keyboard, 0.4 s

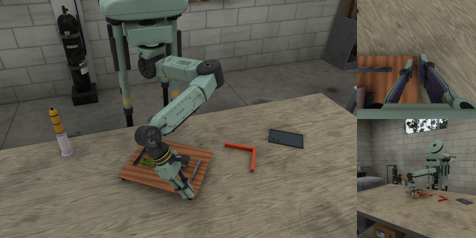R 22 731 595, 51 84 -19, -35 0 -94, 14. Base. Camera 779, -1 58 81, 100 1 0

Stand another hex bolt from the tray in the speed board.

> a6 f5 w2 k6 l16
